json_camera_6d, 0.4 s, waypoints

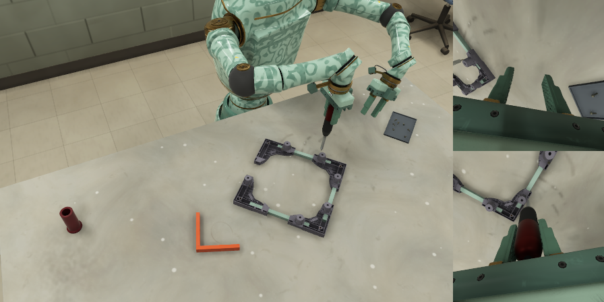R 340 -111 1256, 1 65 76, -36 -71 61, 32. L 537 -145 1448, -38 81 45, 87 14 48, 46. Base. Camera 1086, 0 -66 -75
{"right": {"position": [0.340, -0.111, 1.256], "rotation": [-0.934, 0.278, -0.224, -0.357, -0.705, 0.612], "gripper": 0.032}, "left": {"position": [0.537, -0.145, 1.448], "rotation": [-0.321, -0.574, 0.753, 0.869, 0.138, 0.476], "gripper": 0.046}, "base": [0.000, 0.000, 0.000]}

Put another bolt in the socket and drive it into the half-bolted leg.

{"right": {"position": [0.340, -0.113, 1.256], "rotation": [-0.934, 0.278, -0.223, -0.356, -0.706, 0.612], "gripper": 0.000}, "left": {"position": [0.563, -0.139, 1.457], "rotation": [0.417, -0.444, 0.793, 0.860, 0.475, -0.186], "gripper": 0.046}, "base": [0.000, 0.000, 0.000]}
